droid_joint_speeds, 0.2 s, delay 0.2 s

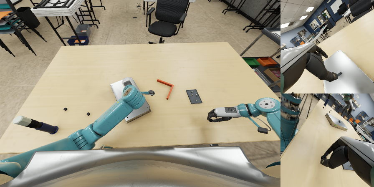R joints -15 51 16 93 92 -80 -82, 299 -425 802, -6 6 -100, 36 93 4, 6, tips 16 31 124, 16 61 125, 6 44 67. L joints 24 3 -51 110 -34 -96 68, 469 52 890, 29 2 -96, -87 -41 -27, 44, tips 15 -6 124, 15 -85 125, 6 -44 74. Torso joints 327. Base. Head -1 58. Camera 130 -1 1368, 53 -1 -85, -2 -100 0

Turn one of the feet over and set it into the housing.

[0.60, -0.01, -0.44, -0.10, 0.20, -0.30, 0.76, 1.00, 0.000, 0.000, 0.000, 0.000, 0.000, 0.000, 0.000, 0.000, 0.000, -0.13, 0.28, -0.24, 0.29, -0.26, 0.49, 0.19, 0.77, 0.000, -0.023, 0.001, 0.000, -0.001, 0.000, 0.000, 0.000, 0.000, 0.000, 0.000, 0.000, 0.00, 0.00, 0.00]
